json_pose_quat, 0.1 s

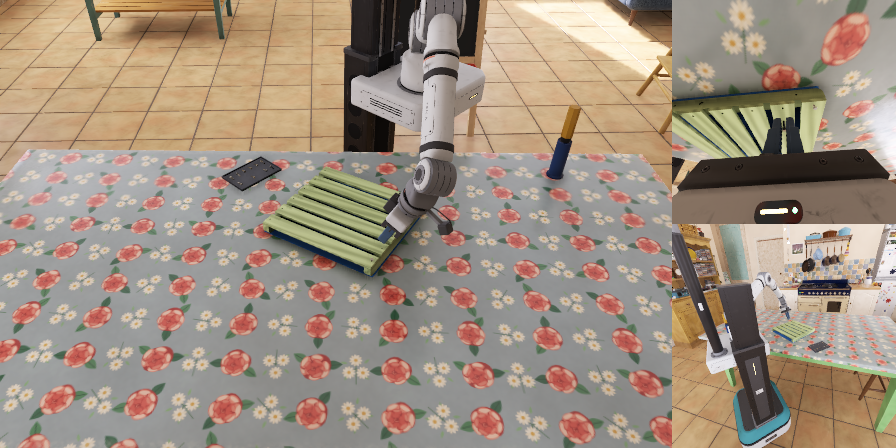R 371 -546 838, -43 -9 -90, 21 -98 0, 6. Base. Camera 957 -1316 1672, -54 55 -64, 72 69 0
{"arm": {"position": [0.371, -0.546, 0.838], "rotation": [0.025, 0.968, 0.101, -0.227], "gripper": 0.006}, "base": [0.000, 0.000, 0.000]}

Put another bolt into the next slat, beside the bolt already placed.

{"arm": {"position": [0.374, -0.546, 0.834], "rotation": [0.028, 0.968, 0.102, -0.227], "gripper": 0.000}, "base": [0.000, 0.000, 0.001]}
